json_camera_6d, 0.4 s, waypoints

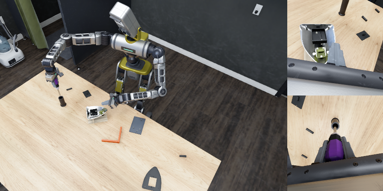R -650 -86 1613, -6 64 76, -17 75 -64, 32. L -312 63 1690, -89 22 39, 10 -75 65, 0. Base. Camera 2222, 5 -64 -76
{"right": {"position": [-0.650, -0.086, 1.613], "rotation": [0.983, 0.170, -0.066, -0.172, 0.747, -0.642], "gripper": 0.032}, "left": {"position": [-0.312, 0.063, 1.690], "rotation": [-0.442, -0.617, -0.651, 0.097, -0.754, 0.650], "gripper": 0.000}, "base": [0.000, 0.000, 0.000]}

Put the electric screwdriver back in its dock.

{"right": {"position": [-0.650, -0.081, 1.620], "rotation": [0.981, 0.179, -0.074, -0.184, 0.745, -0.641], "gripper": 0.022}, "left": {"position": [-0.312, 0.063, 1.690], "rotation": [-0.441, -0.618, -0.651, 0.097, -0.754, 0.650], "gripper": 0.000}, "base": [0.000, 0.000, 0.000]}
